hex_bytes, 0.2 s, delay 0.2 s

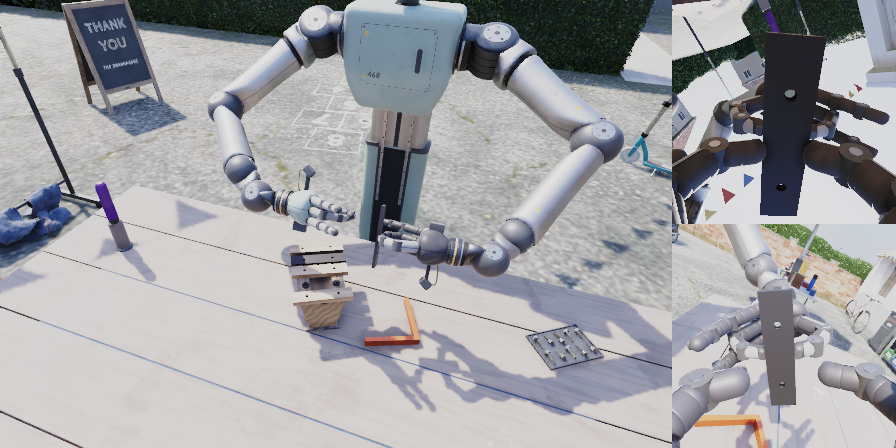R 51 523 700, 95 0 -32, -28 -50 -82, 42, tips 0 -31 129, 23 103 129, 0 29 131, -23 101 131. L 113 552 670, -96 1 29, -26 -48 -84, 23, tips 0 22 130, 23 -78 145, 0 -19 130, -23 -78 145. Base. Camera 807, 2 61 79, 100 -3 0

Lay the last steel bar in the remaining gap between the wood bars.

800800800800800800AA0800800800800800800800800800800800800800800800800800800EE5800800800800800800800800800800800800800800800
